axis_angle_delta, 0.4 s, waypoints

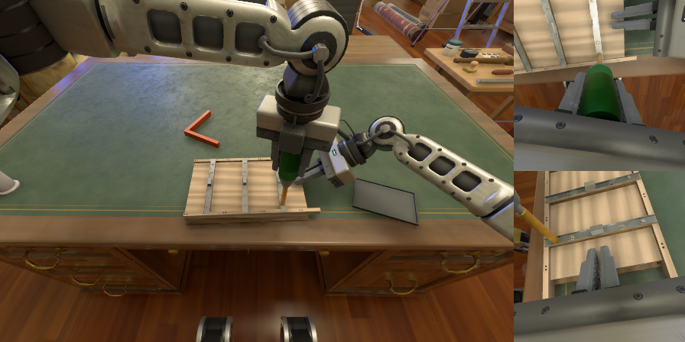R 442 -103 49, -3 76 -65, 100 4 1, 5. L 374 -59 173, 1 0 -100, -31 -95 0, 37. Base. Head 0 50. Camera 117 0 464, 64 0 -77, 0 -100 0

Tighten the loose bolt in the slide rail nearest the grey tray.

right position: 0.0 0.0 -0.5; rotation: 0.51 0.36 0.78 0.5; gripper: 0.8
left position: 0.0 0.0 0.1; rotation: 0.11 0.81 -0.58 0.1; gripper: 0.0
base: 0.0 0.0 0.0
head: 0.1 0.0
